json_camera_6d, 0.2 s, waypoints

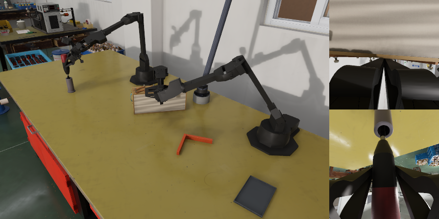R -598 -269 1423, -75 62 22, 16 50 -85, 36. L -28 -103 1229, -9 -21 97, -100 5 -8, 0. Camera 664, 1 -86 -50
{"right": {"position": [-0.598, -0.269, 1.423], "rotation": [0.638, 0.605, 0.477, 0.162, 0.500, -0.851], "gripper": 0.036}, "left": {"position": [-0.028, -0.103, 1.229], "rotation": [0.032, 0.977, 0.212, -0.995, 0.051, -0.084], "gripper": 0.000}}

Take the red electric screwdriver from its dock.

{"right": {"position": [-0.597, -0.298, 1.407], "rotation": [0.636, 0.605, 0.479, 0.163, 0.502, -0.849], "gripper": 0.026}, "left": {"position": [-0.028, -0.103, 1.229], "rotation": [0.031, 0.977, 0.210, -0.995, 0.050, -0.083], "gripper": 0.000}}
